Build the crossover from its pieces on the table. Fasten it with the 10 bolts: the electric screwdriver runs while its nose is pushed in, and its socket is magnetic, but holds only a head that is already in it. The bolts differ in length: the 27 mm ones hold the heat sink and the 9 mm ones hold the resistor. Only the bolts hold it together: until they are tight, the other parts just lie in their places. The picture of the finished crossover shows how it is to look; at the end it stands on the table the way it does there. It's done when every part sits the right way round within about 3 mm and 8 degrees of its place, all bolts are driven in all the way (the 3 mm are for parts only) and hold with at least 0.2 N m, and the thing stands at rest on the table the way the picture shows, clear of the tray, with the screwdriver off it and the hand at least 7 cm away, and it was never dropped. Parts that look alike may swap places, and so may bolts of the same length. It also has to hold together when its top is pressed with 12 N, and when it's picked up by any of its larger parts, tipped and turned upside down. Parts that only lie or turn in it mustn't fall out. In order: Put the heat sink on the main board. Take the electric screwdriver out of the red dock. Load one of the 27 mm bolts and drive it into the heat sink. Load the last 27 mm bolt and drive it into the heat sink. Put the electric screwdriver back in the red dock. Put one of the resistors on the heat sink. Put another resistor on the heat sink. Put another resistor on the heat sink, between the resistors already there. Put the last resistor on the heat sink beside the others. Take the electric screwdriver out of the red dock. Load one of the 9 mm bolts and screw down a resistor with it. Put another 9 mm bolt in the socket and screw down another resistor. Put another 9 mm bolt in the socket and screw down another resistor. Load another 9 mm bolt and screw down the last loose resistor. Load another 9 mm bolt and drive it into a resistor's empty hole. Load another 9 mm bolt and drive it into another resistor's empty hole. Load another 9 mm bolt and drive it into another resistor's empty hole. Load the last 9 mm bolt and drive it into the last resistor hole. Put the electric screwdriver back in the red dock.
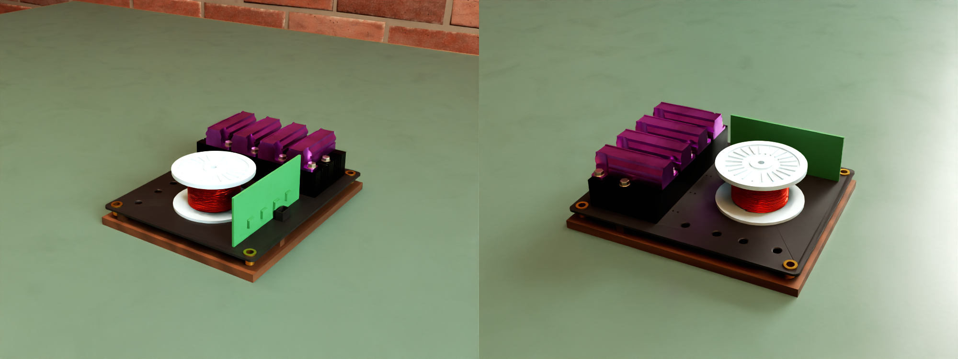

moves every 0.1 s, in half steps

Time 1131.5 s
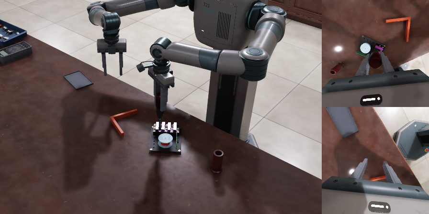C537 R447775678500600500600500509060e425732756 L502766604501600500450500587037e583696576

hold
hold
hold
hold
L502508501
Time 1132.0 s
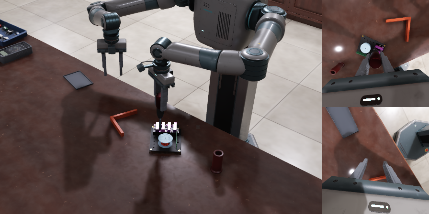C537 R447775678500600500600500509060e425732756 L502766604500600500450501587037e583696576

L503508502
hold
hold
hold
hold
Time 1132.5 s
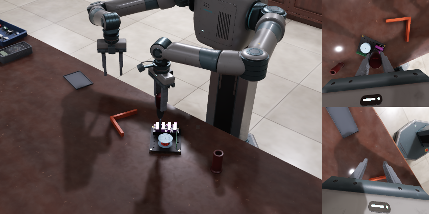C537 R447775678500600500600500509060e425732756 L502767604500600499450501587037e583696576

hold
hold
hold
L504508500
hold
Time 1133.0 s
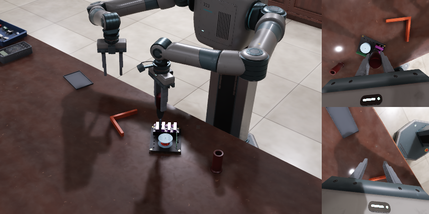C537 R447775678500600500600500509060e425732756 L503767604500600499450501587037e583696576

L502508501
L502508501502500501500
hold
hold
hold
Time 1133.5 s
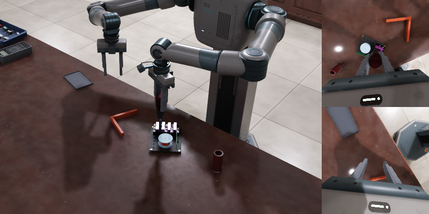C537 R447775678500600500600500509060e425732756 L502767604500600500450500587037e583697576

hold
hold
hold
hold
hold
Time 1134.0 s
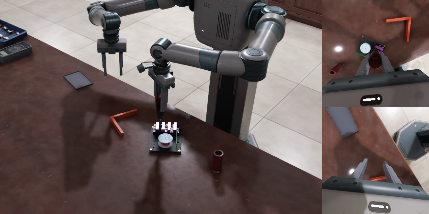C537 R447775678500600500600500509060e425732756 L502767604500600500450500587037e583697576

hold
L502508501
hold
hold
hold
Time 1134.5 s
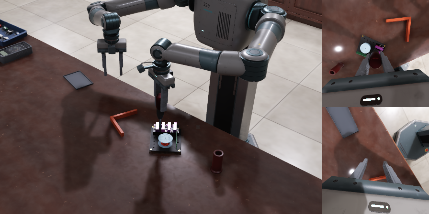C537 R447775678500600500600500509060e425732756 L502767604500600500450500587037e583697576

hold
hold
hold
L502508501
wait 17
L502508501501496503500
L502508501501490503500
L503488502501490503500
L503458502502492501500
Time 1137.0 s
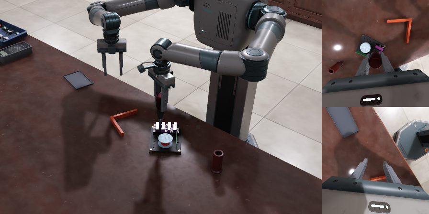C537 R447775678500600500600500509060e425732756 L503766604500600500446500584037e583697576

L502434501
L502424501
L503440502
R503498502 L503464502
hold
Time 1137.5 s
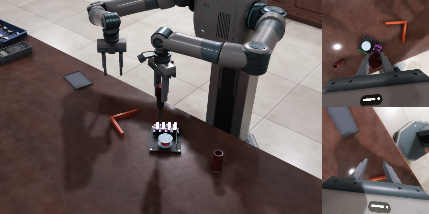C537 R447775678500600500600500509060e425732756 L503755604500600500445499584037e583691576

hold
hold
hold
hold
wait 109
L505496498
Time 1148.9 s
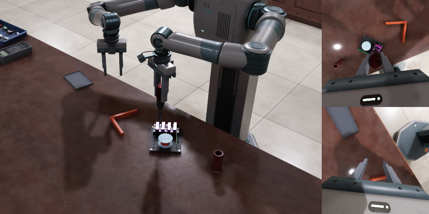C537 R447775678500600500600500509060e425732756 L502755604500600500445500584037e583690576

L514494492500498500500
L527490481500494500500
L547488462500488500500e547492485
L565484445500484500500
L585480431500478500500
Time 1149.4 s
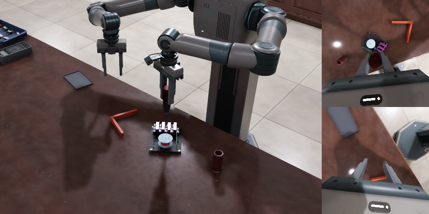C537 R447775678500600500600500509060e425732756 L510754597500600500440500580037e591689574

L596476423500474500500
L602474417500474500500
L601474415500474500500
L600474416500474500500
L602474417498472499500e603492496
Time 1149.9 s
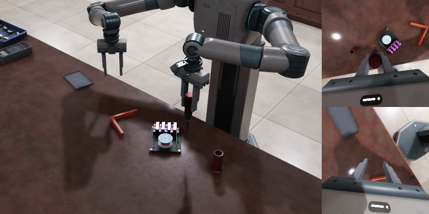C537 R447775678500600500600500509060e425732756 L531749579499600501425499566037e614689570

Re499494497 L603476416498472499500
L603478416498472499500
L600478416500474500500
L593486424500476500500
L579498437500480500500
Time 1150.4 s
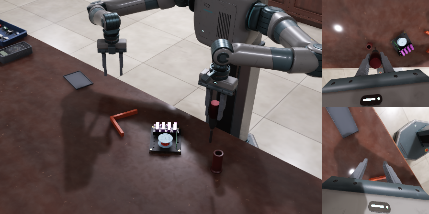C537 R448775678500600500600500509060e425731756 L552745562499600500414499551037e636688571

L559518453498484499500
L535540474
L518556489
L505566498500498500500
L502572501
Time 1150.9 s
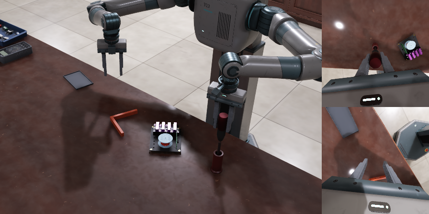C537 R447775678500600500600500509060e425731756 L558756557500600500411500545037e643693572

L503572502
L503570502e498526499
Re500502496 L503562502
L502552501e495520497
Re501494498 L501536503
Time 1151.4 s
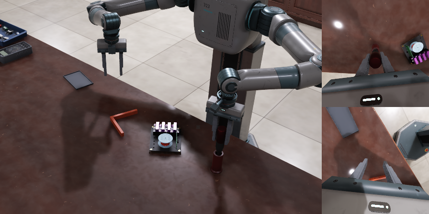C537 R447775678500600500600500509060e425731756 L559770556500600500411500545037e643698572

L503530504e495520497
Re500510496 L503518504
L502506501
hold
L503500502
